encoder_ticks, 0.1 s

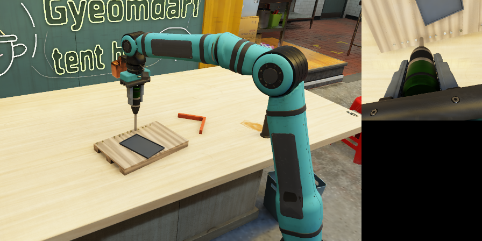R joints -14 14 86 0 80 8, 779 180 167, 1 0 -100, -11 99 0, 38. Base. Camera -257 784 725, 68 -56 -47, -60 -80 7
1887,2209,3025,2044,2953,2137,38,0,0,2048

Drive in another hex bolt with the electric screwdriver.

1887,2209,3030,2044,2949,2137,22,0,0,2048
